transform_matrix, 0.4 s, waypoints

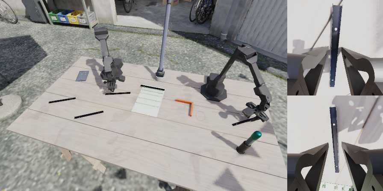R 303 -329 808, -1 0 -100, -94 -34 1, 27. L 284 710 775, 0 0 -100, 83 56 0, 27. Camera 1066 196 1683, -64 -22 -73, -29 96 -3
right matrix: 0.337 -0.942 -0.014 0.303 -0.942 -0.337 -0.004 -0.329 -0.001 0.014 -1.000 0.808; gripper: 0.027
left matrix: -0.557 0.831 0.000 0.284 0.831 0.557 0.003 0.710 0.003 0.002 -1.000 0.775; gripper: 0.027

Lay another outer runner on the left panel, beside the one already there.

right matrix: 0.337 -0.942 -0.012 0.303 -0.942 -0.337 -0.003 -0.329 -0.001 0.013 -1.000 0.808
left matrix: -0.557 0.831 0.001 0.284 0.831 0.557 0.004 0.709 0.003 0.003 -1.000 0.773; gripper: 0.023
